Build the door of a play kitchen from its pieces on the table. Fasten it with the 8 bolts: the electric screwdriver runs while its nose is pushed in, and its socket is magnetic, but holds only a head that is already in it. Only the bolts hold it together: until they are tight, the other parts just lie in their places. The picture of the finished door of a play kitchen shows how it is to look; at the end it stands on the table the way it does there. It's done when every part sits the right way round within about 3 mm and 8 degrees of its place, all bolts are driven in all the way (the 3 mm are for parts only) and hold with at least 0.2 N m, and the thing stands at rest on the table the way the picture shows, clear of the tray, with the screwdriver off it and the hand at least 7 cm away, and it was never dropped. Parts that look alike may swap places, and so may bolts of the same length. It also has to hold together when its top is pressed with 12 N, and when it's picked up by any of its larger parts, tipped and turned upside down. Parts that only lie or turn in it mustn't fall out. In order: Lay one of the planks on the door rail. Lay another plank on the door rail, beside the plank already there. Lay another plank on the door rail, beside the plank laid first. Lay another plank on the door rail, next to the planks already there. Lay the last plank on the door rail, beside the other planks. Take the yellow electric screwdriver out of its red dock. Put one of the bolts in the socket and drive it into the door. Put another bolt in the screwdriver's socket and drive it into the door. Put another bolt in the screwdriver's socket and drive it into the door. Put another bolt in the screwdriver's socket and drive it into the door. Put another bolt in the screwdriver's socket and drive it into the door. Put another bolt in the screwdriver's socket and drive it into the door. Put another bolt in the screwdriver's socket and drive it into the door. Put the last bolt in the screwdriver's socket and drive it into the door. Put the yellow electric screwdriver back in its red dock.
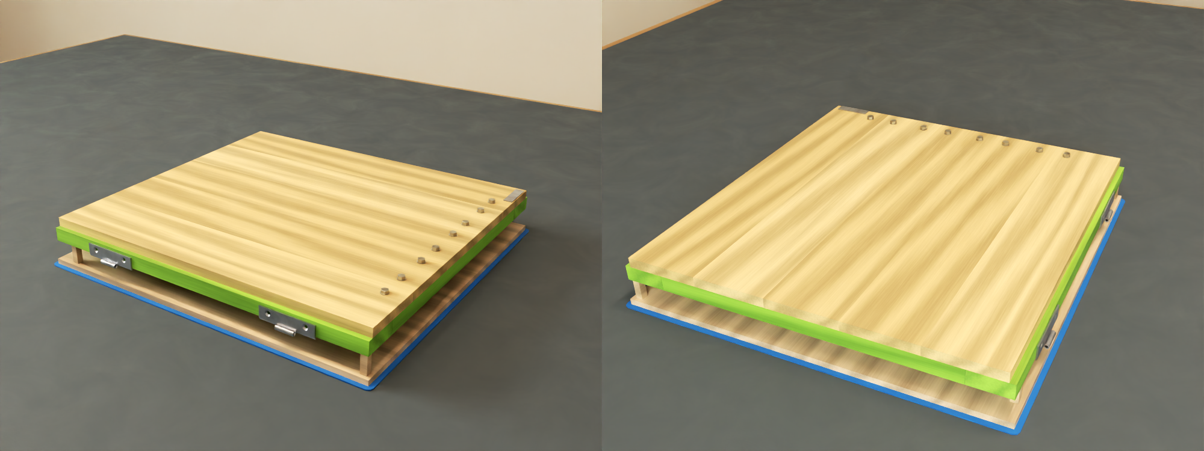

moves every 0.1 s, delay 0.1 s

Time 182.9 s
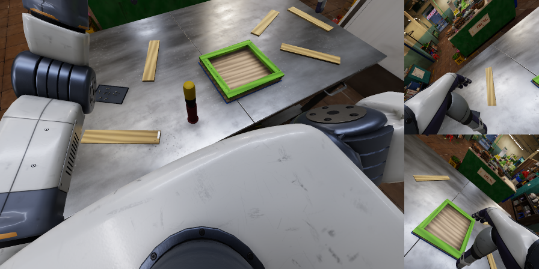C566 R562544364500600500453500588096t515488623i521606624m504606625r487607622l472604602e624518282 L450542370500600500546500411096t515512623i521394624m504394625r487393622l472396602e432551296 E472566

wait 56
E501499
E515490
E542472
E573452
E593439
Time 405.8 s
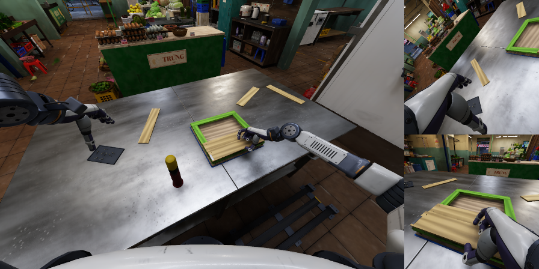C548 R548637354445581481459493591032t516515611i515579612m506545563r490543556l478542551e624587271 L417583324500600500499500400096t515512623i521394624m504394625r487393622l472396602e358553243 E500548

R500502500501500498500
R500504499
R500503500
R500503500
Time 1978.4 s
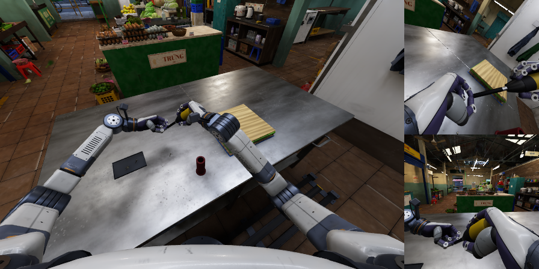C548 R476594356429566523491458591027t515523624i523564625m505566625r490543556l478542551e570621285 L458617362587540472475487404000t517457605i519447608m507457569r490459561l478460555e387605274 E500548

hold
hold
hold
hold
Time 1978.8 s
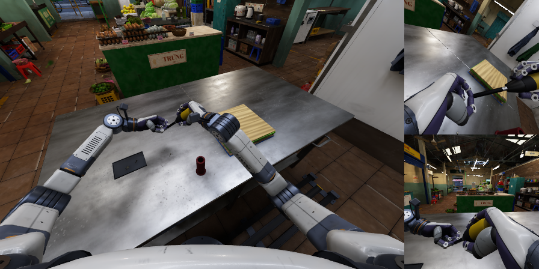C548 R476594356429566523491458591027t515523624i523564625m505566625r490543556l478542551e570621285 L458617362587540472475487404000t517457605i519447608m507457569r490459561l478460555e387605274 E500548

hold
hold
hold
hold
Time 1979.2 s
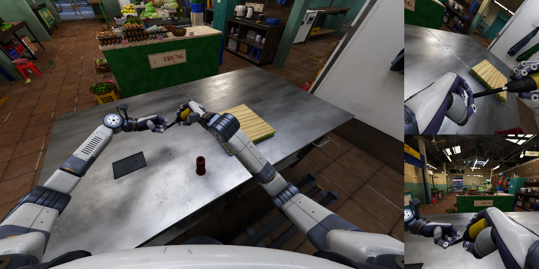C548 R476594356429566523491458591027t515523624i523564625m505566625r490543556l478542551e570621285 L458617362587540472475487404000t517457605i519447608m507457569r490459561l478460555e387605274 E500548

hold
hold
hold
L503498499
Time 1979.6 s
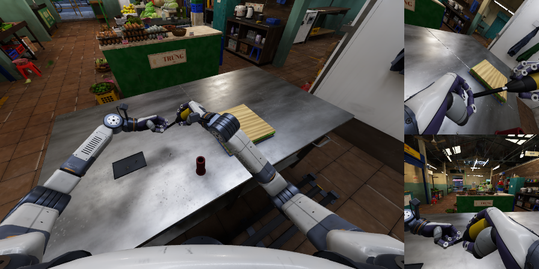C548 R476594356429566523491458591027t515523624i523564625m505566625r490543556l478542551e570621285 L458617362587540472475487404000t517457605i519447608m507457569r490459561l478460555e387605274 E500548

Rt502530490 L501499500m500500501
R498502500 L500501500t501498499i500503498r500500501l501500501
L498503500t501501500i500500499m499500502r500500502
Rt503530490 L496505501t501506501i499495500m499500502l500501503
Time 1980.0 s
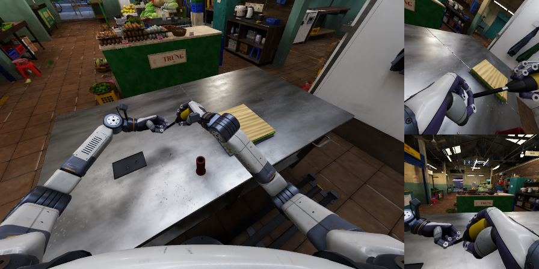C548 R476595356429566523491459591027t515523624i523564625m505566625r490543556l478542551e569621284 L457618362587540471474488404000t516457605i519447607m507457570r490459562l479460556e387605274 E500548

Rm501489496 L493507502t501509502i499493500m500501503r500500502l500501503
L491509503t500507501m500500502r500500502l500500502
L491510503m500500502l500500501
L493508503m500499502r500500502l500500501
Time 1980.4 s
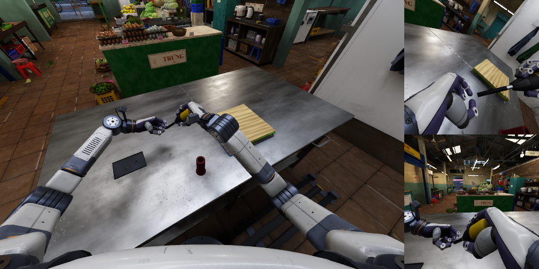C548 R475595356429566523491459591027t515523624i523564625m506566625r490543556l478542551e569621284 L454622364587540471474488404002t517465606i518440607m506457573r490459565l479461559e388606274 E500548

L496505502
hold
hold
hold
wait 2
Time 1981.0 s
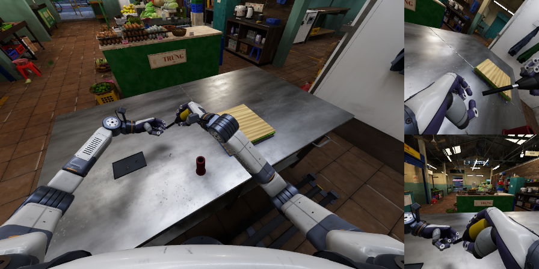C548 R475595356429566523491459591027t515523624i523564625m506566625r490543556l478542551e569621284 L453623364587540471474488404003t517466606i518440608m506456574r490459566l479461560e388606274 E500548

Rt504530490
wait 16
Rt504530490
Ri499489496
hold
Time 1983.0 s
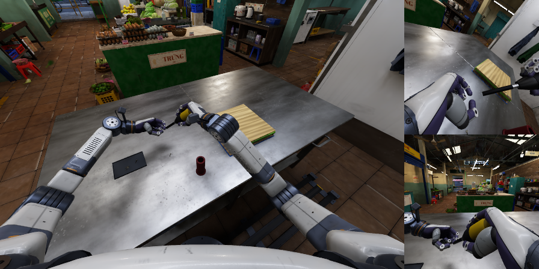C548 R475595356429566523491458591027t515523624i524564625m506566625r490543556l478542551e569621284 L453623364587540471474488404003t517466606i518440608m506456574r490459566l479461560e388606274 E500548

hold
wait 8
Rt504530490
hold
hold
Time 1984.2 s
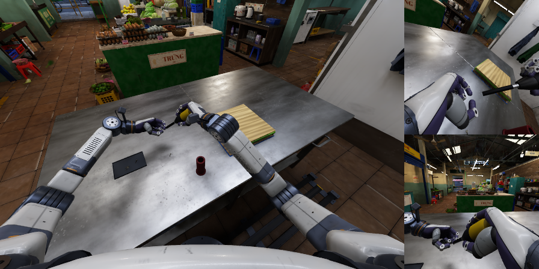C548 R475595356429566523491458591027t516523624i525564625m507566625r490543556l478542551e569621284 L453623364587540471474488404003t517466606i518440608m506456574r490459566l479461560e388606274 E500548

Rm499488495
hold
hold
hold
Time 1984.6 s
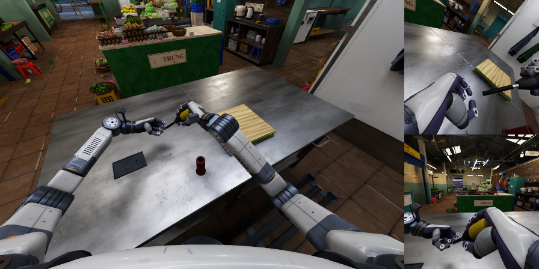C548 R475595356429566523491458591027t516523624i524564625m506566625r490543556l478542551e569621284 L453623364587540471474488404003t517466606i518440608m506456574r490459566l479461560e388606274 E500548

hold
hold
hold
hold
hold
hold
hold
hold
hold
hold
Rt503530490
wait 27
Rt502530490
hold
hold
Rt503530490
hold
hold
hold
hold
hold
hold
hold
hold
hold
hold
hold
hold
Ri497489497
hold
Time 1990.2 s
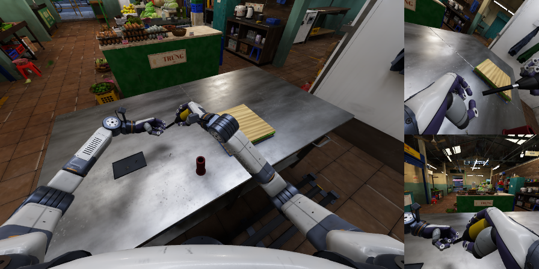C548 R475595356429566523491458591027t515523624i524564625m506566625r490543556l478542551e569621284 L453623364587540471474488404003t517466606i518440608m506456574r490459566l479461560e388606274 E500548

hold
hold
hold
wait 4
R508493497 L500497498500498503500
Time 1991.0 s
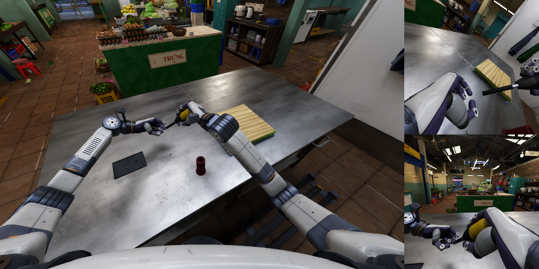C548 R475595356429566523491458591027t515523624i523565625m506566625r490543556l478542551e569621284 L453623364587540471474488404003t517466606i518440608m506456574r490459566l479461560e388606274 E500548

R520485494499501499500 L499494496501495507500
R535483494498502495500 L499491494501492511500
R545487496497502492500 L500490493501490513500e477480489
R551491500496503489500 L500489493501489514500
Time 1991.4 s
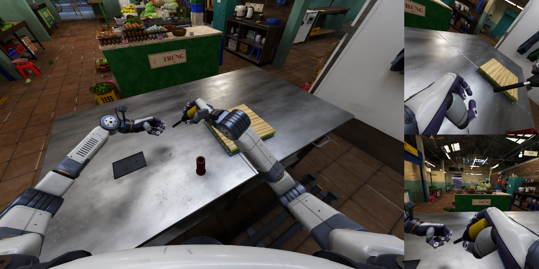C548 R488590355433571523491461592027t515523624i523565625m506566625r490543556l478542551e578618286 L452621363583552481486486402003t517466606i518440608m506456574r490459566l479461560e381601270 E500548

R553493502495504488500 L500489493502489514500
R552495502494504488500 L501489493502489514500
R553496502494504487500 L501489493501489514500
R552495499495504487500 L501489493501489514500
